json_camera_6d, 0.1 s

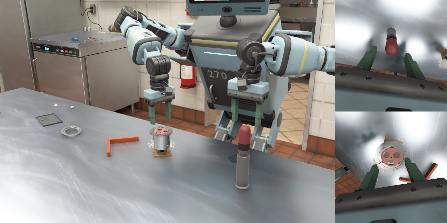R -27 27 1343, 3 93 36, -79 24 -56, 62. L 238 25 1070, 2 94 35, -79 -20 58, 64. Base. Camera 630, -3 -94 -34
{"right": {"position": [-0.027, 0.027, 1.343], "rotation": [0.608, 0.265, -0.749, -0.794, 0.240, -0.559], "gripper": 0.062}, "left": {"position": [0.238, 0.025, 1.070], "rotation": [-0.607, 0.287, -0.741, -0.794, -0.195, 0.575], "gripper": 0.064}, "base": [0.000, 0.000, 0.000]}

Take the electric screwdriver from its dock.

{"right": {"position": [-0.027, 0.027, 1.343], "rotation": [0.608, 0.265, -0.749, -0.794, 0.241, -0.559], "gripper": 0.062}, "left": {"position": [0.239, 0.025, 1.069], "rotation": [-0.606, 0.286, -0.742, -0.795, -0.195, 0.574], "gripper": 0.064}, "base": [0.000, 0.000, 0.000]}
